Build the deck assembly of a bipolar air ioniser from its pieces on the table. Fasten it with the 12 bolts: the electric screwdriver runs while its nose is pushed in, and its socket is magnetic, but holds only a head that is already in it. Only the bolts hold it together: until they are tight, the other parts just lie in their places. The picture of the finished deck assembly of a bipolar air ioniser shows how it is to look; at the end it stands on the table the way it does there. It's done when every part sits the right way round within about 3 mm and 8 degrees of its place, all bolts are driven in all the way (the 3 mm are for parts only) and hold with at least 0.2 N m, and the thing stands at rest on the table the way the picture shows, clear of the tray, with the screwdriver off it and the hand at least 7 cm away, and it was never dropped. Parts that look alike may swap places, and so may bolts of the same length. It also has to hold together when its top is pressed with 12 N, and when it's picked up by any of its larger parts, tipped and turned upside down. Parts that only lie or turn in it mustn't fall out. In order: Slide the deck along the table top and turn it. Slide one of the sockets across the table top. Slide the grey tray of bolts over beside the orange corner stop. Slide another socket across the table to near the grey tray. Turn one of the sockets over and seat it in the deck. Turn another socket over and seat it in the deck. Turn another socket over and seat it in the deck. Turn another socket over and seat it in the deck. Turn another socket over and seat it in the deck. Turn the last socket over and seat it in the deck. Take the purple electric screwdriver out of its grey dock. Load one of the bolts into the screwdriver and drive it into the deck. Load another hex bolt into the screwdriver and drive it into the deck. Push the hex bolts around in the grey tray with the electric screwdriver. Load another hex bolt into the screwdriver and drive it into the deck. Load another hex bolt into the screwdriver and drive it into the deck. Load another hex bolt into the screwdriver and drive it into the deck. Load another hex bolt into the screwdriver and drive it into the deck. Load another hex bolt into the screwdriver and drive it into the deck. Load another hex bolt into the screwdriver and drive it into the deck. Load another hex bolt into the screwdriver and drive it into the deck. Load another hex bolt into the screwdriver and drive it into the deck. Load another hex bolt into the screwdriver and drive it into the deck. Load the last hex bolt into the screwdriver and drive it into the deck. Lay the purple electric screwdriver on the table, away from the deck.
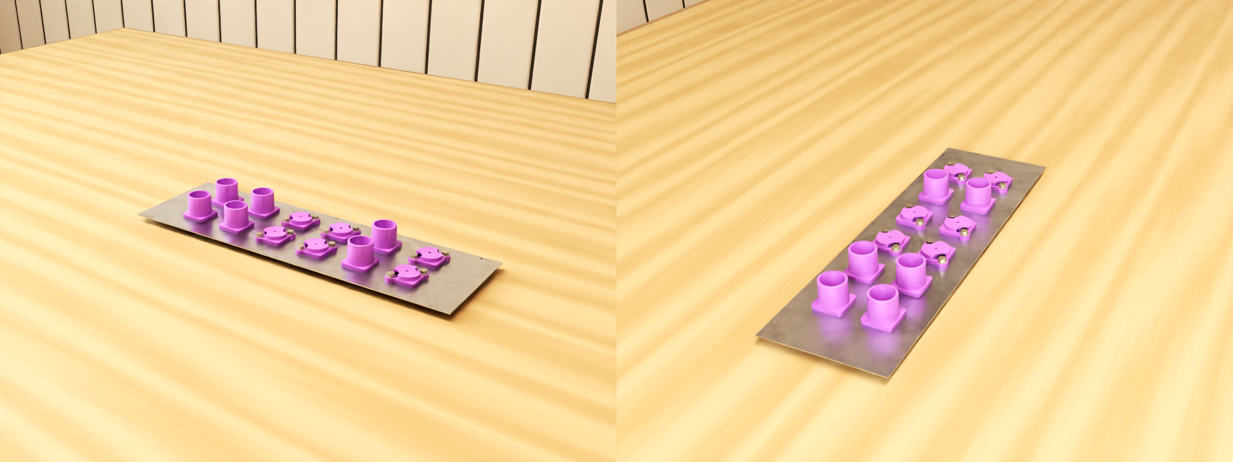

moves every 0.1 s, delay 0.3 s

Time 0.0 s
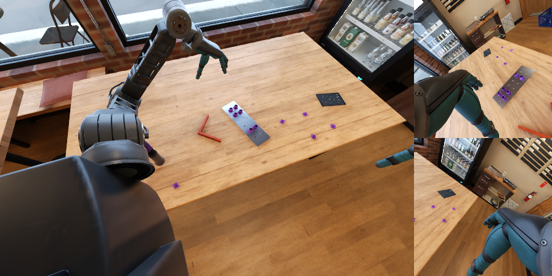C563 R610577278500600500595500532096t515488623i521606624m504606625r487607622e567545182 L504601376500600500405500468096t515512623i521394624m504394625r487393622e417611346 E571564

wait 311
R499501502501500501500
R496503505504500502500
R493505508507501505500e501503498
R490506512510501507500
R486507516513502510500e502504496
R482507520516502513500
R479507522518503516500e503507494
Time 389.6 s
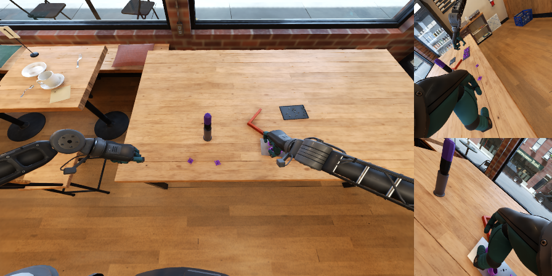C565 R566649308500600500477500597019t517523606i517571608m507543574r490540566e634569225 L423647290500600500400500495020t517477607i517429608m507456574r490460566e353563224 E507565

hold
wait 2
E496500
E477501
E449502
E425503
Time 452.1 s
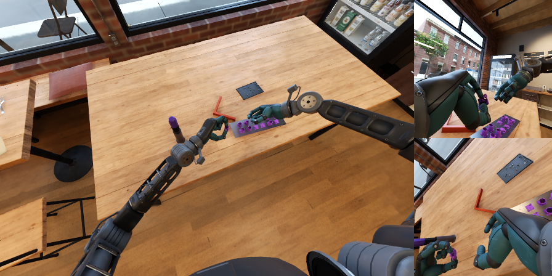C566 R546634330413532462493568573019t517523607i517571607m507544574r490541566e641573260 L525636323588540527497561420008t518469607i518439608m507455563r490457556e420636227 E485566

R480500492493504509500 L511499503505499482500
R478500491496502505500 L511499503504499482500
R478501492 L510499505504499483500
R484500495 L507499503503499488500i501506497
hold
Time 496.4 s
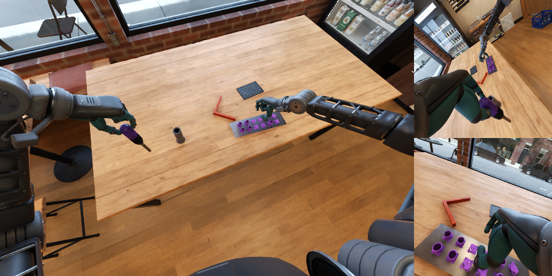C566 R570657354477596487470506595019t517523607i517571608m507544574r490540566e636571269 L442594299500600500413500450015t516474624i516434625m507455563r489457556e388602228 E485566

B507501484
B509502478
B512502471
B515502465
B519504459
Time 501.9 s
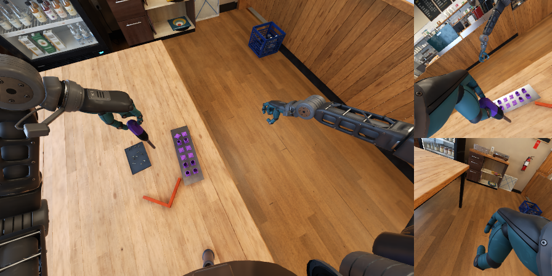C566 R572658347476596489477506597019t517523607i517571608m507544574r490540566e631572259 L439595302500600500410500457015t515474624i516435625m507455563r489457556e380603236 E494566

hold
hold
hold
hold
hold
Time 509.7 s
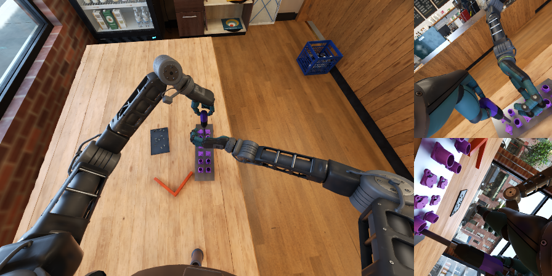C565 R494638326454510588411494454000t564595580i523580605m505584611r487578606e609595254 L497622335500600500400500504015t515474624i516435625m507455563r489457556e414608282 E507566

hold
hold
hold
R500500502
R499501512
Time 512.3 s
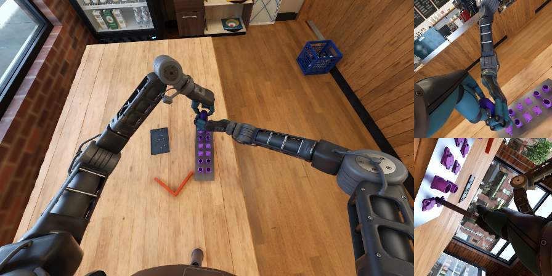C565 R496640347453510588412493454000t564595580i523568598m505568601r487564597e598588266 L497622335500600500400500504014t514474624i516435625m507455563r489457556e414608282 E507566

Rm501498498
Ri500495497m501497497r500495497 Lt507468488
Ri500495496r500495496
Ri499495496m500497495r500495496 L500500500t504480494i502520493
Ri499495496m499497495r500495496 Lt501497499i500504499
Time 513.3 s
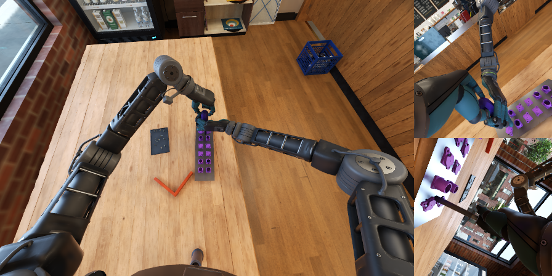C565 R496641347454510588411493454000t565596579i522563596m504555592r487559593e598588266 L497622335500600500400500505018t514475624i516430626m507455563r489457556e414608282 E507566

Ri500497497m500498496r500498497 Lt501499501i499499500m500501507r501502506
Ri500497497m500498496r500498497 Lt501506500i500492500m500500506r500501505
Ri500497497m500498496r500498497 Li500492500
Ri500497497m500498496r500498497 Lt500505500r500500502
Ri500497497m500498496r500498497 Li500501500
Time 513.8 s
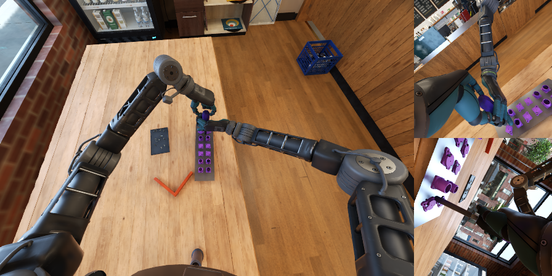C565 R496640347453510588412493454000t565596579i522560594m505552590r488557590e598588266 L497622335500600500400500504025t515480624i515424625m507457571r490460563e414608282 E507566

Ri500497497m500498496r500498497 L500496500t500504500i500500501
Ri500497497m500498496 L500484500
Ri500497497m500498496r501498497 L493475499t500504500i500498500
Rm500498496 L477475498
Ri501497497m500498496r501498497 L462482497
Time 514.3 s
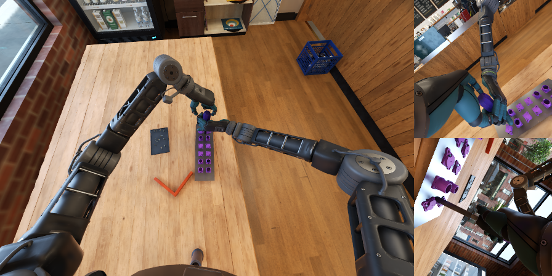C565 R496641347453510588412493454000t565596579i521555593m505548587r487553587e598588266 L497621335500600500400500504036t515488624i515417626m507457574r490460566e415607282 E507566

Rm500498496r500498497 L453489497
Ri500497497m500499496 L453495498
Ri500497497m500499496r500498497 L458497498
Ri500498496m500499496 L468498499m499500501
Ri500498496m500499496r500499497 L484499500
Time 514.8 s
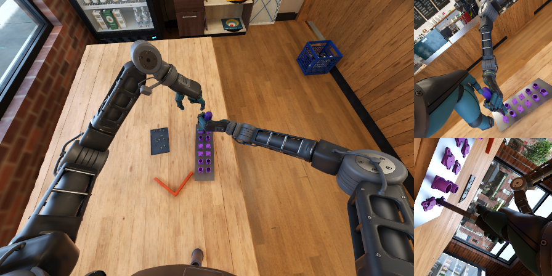C565 R496640347453509588412493454000t566595579i522552591m505543583r488551584e598588266 L480611334500600500400500504039t515491624i515416625m507457574r490460566e402604279 E507566

Ri500498496m500499496r500499497
Ri500498496m500499496r500499497 L501500500
Ri500498496m500499496r500499497
Ri500498496m500499496r500499497
Ri500498496m500499496r500499497 Lt500502500i500497500
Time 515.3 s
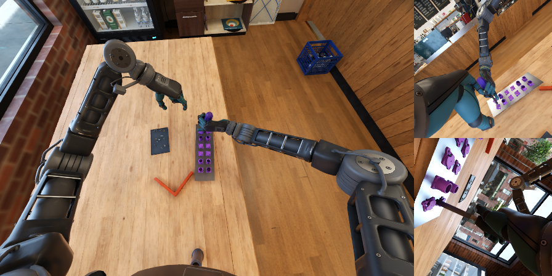C565 R496640347453509588412493454000t566595579i522549589m505541580r488548581e598588266 L469610333500600500400500504040t515491624i515416625m506457574r490460566e397604276 E507566

Ri500498496m500499496r500499497 Lt500508501i500490501
Ri500498496m500499496r500499497 Lt500515500i500484499
Ri500498496m500499496r500499497 Lt500517499i500484498
Ri500498496m500499496r500499497 Lt500513498i500489498
Ri500498496m500499495r500499497
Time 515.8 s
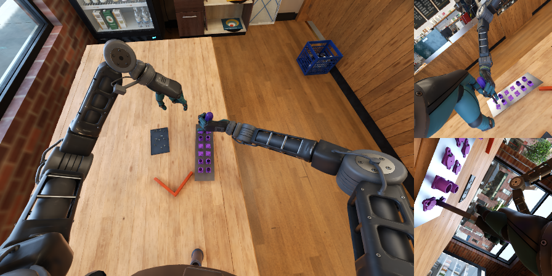C565 R496641347453509588412493454000t566595579i521546588m505539578r488546579e598588266 L469610333500600500400500504050t515497625i515408626m506457574r490460566e397604276 E507566

Ri500498496r500499497
Rr500499497
Ri500498496m500499495r500499497
hold
Ri500498496r500499496
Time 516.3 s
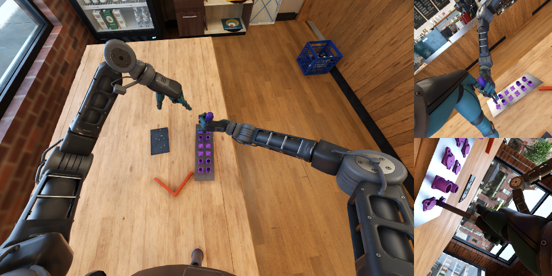C565 R496640347453509588412493454000t566595579i521544587m505537576r488544578e598588266 L469610333500600500400500504071t515512623i515396624m506457574r490460566e397604276 E507566

Ri500498495m500500495
hold
Rm500500495r500499496
Ri500498495
Rm500500495
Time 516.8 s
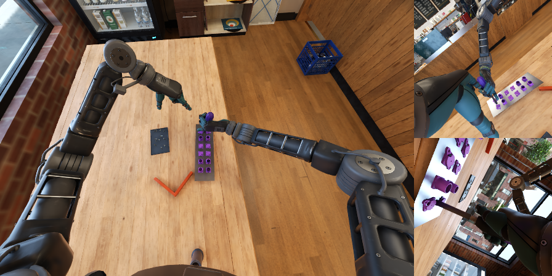C565 R496640347453509588412493454000t566595579i521542586m505535575r489542577e598588266 L469610333500600500400500504071t515513623i515396624m506457574r490460566e397604276 E507566

hold
Rm500500495r500500496
hold
Rm500500495r500500496
Ri500499495
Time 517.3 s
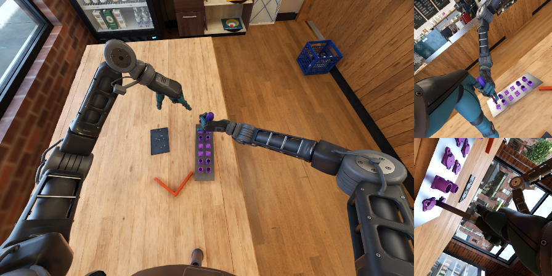C565 R496640347453509588412493454000t566595579i521541585m505535574r489541576e598588266 L469610333500600500400500504071t515513623i515396624m506457574r490460566e397604276 E507566

Rm500500495r500500496
hold
Ri500499495m500500495r500500496
hold
Rr500500496
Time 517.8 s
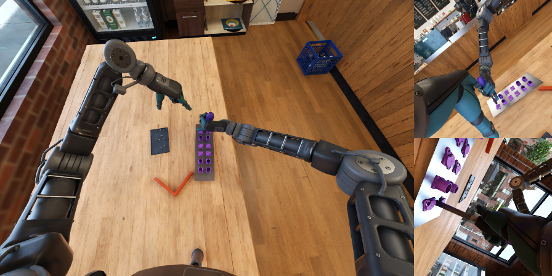C565 R496640347453509588412493454000t566595579i521541584m505534574r489540575e598588266 L469610333500600500400500504071t515513623i515396624m506457574r490460566e397604276 E507566

Ri500499495m500500495
hold
Rr500500496
Ri500499495m500500494
hold
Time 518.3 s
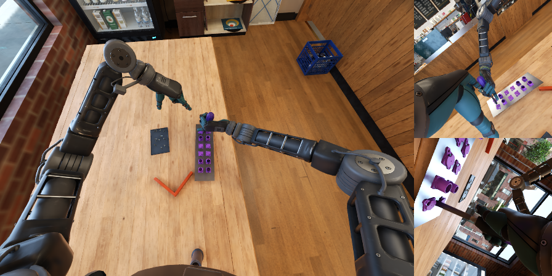C565 R496640347453509588412493454000t565595579i521540584m505533573r489540575e598588266 L469610333500600500400500504071t515513623i515396624m506457574r490460566e397604276 E507566

Rr500500496
Ri500499495
hold
Rr500500496
hold
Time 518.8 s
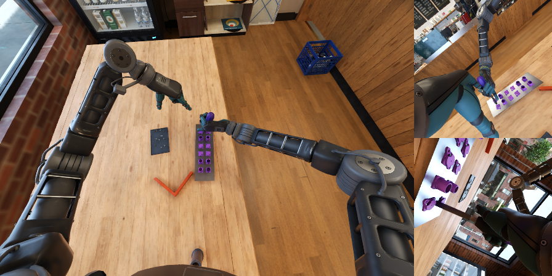C565 R496640347453509588412493454000t565595579i521540584m505533572r489539574e598588266 L469610333500600500400500504071t515513623i515396624m506457574r490460566e397604276 E507566

hold
Ri501499495r500500495
Rm500501494
hold
Ri500499494
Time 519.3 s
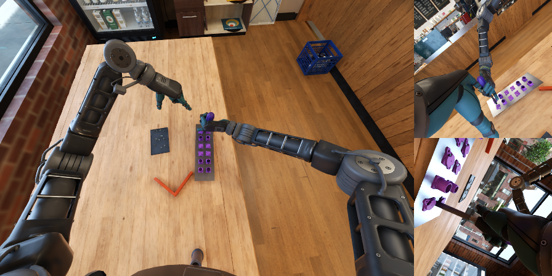C565 R496640347453509588412493454000t565595579i521539584m505533572r489539574e598588266 L469610333500600500400500504071t515513623i515396624m506457574r490460566e397604276 E507566

Rm500501494
hold
hold
hold
hold
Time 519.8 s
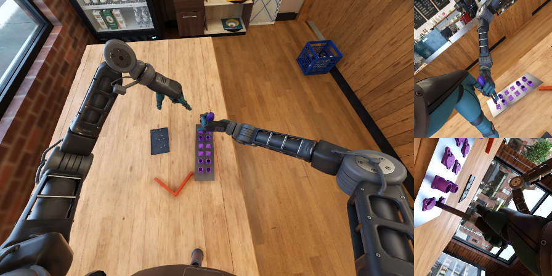C565 R496640347453509588412493454000t565595579i521538583m505532572r489538574e598588266 L469610333500600500400500504071t515513623i515396624m506457574r490460566e397604276 E507566

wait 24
R500498500
R501496501
R501494501
R500492500
R500489500
R500484500
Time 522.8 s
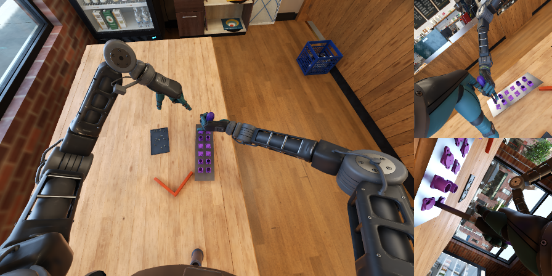C565 R497639347453509588412493454000t565595579i521538583m505532571r489538573e598587266 L469610333500600500400500504071t515513623i515396624m506457574r490460566e397604276 E507566

R499481500
R499481500
R500486501
R500492501
R500498500
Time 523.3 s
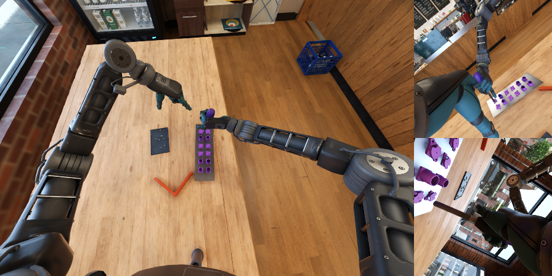C565 R496631347453509588412493454000t565595579i521538583m505532571r489538573e601583265 L469610333500600500400500504071t515513623i515396624m506457574r490460566e397604276 E507566

hold
hold
hold
hold
hold
hold
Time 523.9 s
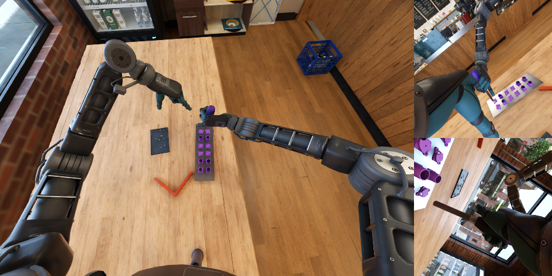C565 R496629347453509588412493454000t565595579i521538583m505532571r489538573e601582265 L469610333500600500400500504071t515513623i515396624m506457574r490460566e397604276 E507566

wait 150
L500501500t500497501i500503501
R500496500 L496506499497495499500t500488501i500512501
R500492500 L491512498492490498500t500489501i500512501
R499485499501497502500 L488516497489488497500t500489500i500511496
R499478498502493505500 L488517498489487497500t500491495i500510488
R495479489503490507500 L489517498490487497500t500488489i501512483
R489483477504489507500 L489517498490487497500t501488484i501510487
R484489468504489507500e502506498 L488517497489487497500t501490487i501510494
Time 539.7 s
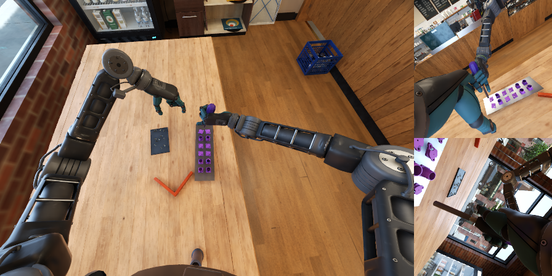C565 R496623346449506586414491449000t565595579i521538583m505532571r489538573e601578266 L465616332505599486401503487046t515496623i515415621m506457574r490460566e393607272 E507566

R482492465504489507500 L488517497489487497500t501488493i501510499
R482494464504490507500 L487519498490486497500i502512500
R482495464504490507500m500501494 L486521497491486498500t501489499i501511500
R484497467504491506500i500499494 L485524495492484499500i501506500
R487498472503492505500 L484527494493481500500i500503500
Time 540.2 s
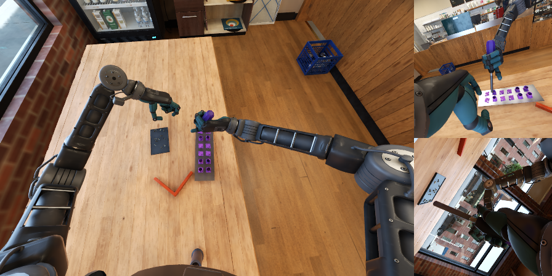C565 R487617330433491574428485432000t565595579i521538583m505532571r489538573e602580265 L459626330516594470408504462018t516477607i517433608m506457574r490460566e388612264 E507566

R492499483502495503500 L482532493497479503500t501496500
L482536492501479507500t500502499i501505498m500500499
R499499500 L482539491505479510500t501495496i502511494m501500497r500499498
L484540491508479512500t501489494i503515492r500500497
L485542492509480512500t501490496i502509495m500500497r500500497
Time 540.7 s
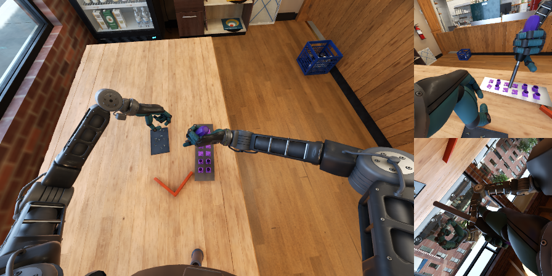C565 R481615317426482565437483424000t565595579i521538583m505532571r489538573e601583265 L450642326524592469427496432006t517469606i518440608m506457574r490460566e378615249 E507566

L485544493508481512500t499505504i498491505m500500502r500500502
L487541494507483511500t499504503
L490534494506486509500t500503503m500500503
L495521496504492505500t500500501
L498508499502497502500i500499500
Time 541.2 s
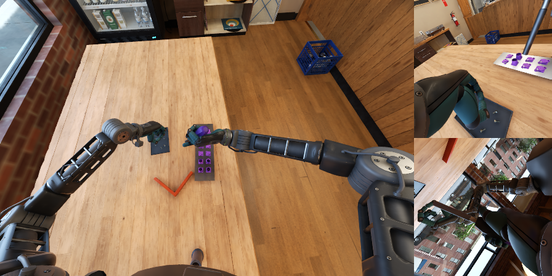C565 R481615317426482565437483424000t565595579i521538583m505532571r489538573e601583265 L441665323511599489457495410001t517466605i519443607m507457573r490460565e372615233 E507566

hold
hold
R500500500
hold
hold
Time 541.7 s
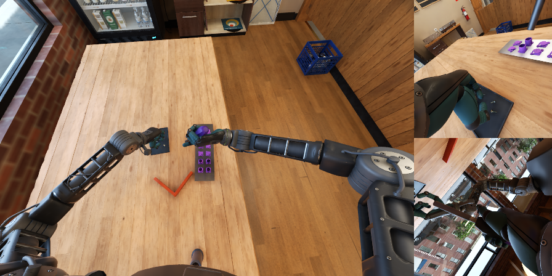C565 R481615318426482565437483424000t565595579i521538583m505532571r489538573e601583265 L439670322507600494464497407003t517466606i518440608m506457574r490460566e372617230 E507566

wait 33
L502501499500499500500
L503502498501498500500
L504503498501497500500
L504502498501497500500
L504502498501497500500
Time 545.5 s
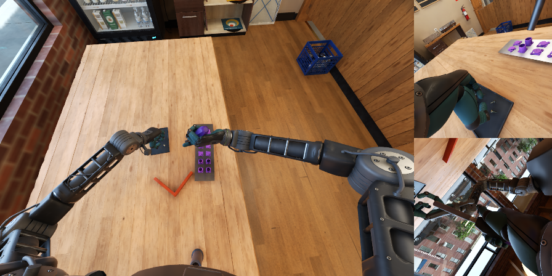C565 R481615317426482565437483424000t565595579i521538583m505532571r489538573e601583265 L440670322507600494465497406003t517466606i518440608m506457574r490460566e373618230 E507566

L503503498501498500500
L503504498501498499500
L503503498501498499500
L503503499501498500500
L503504500
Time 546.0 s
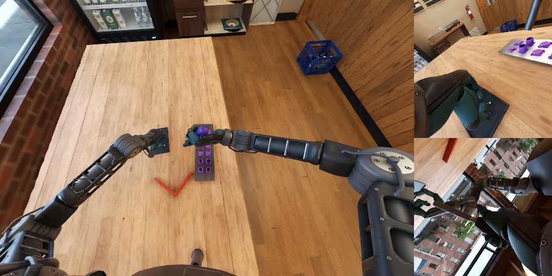C565 R481615317426482565437483424000t565595579i521538583m505532571r489538573e601583265 L442672321508600496470499405003t517466606i518440608m506457574r490460566e374620228 E507566

L502505499500499500500
L500504500
L499503500
L500502500
L500502500
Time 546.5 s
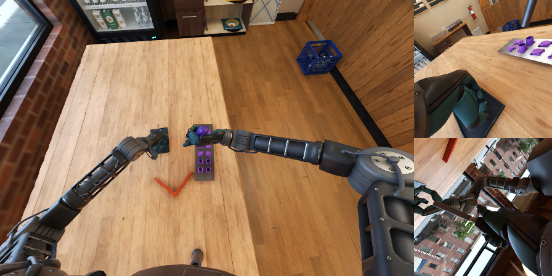C565 R481615317426482565437483424000t565595579i521538583m505532571r489538573e601583265 L443674320508600498473500404003t517466606i518440608m506457574r490460566e376622227 E507566

L500502501
L500502500
hold
L500500500
hold
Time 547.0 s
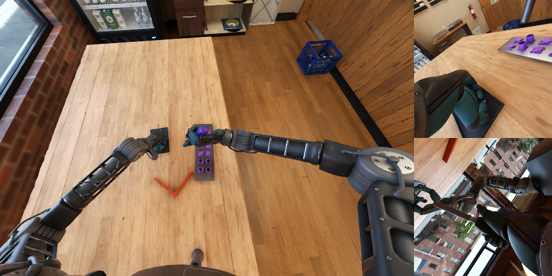C565 R481615317426482565437483424000t565595579i521538583m505532571r489538573e601583265 L443675320508600498473500404003t517466606i518440608m506457574r490460566e376622226 E507566

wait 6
L500501501
Lt500495500i500505500
L500501501
hold
Li500504500
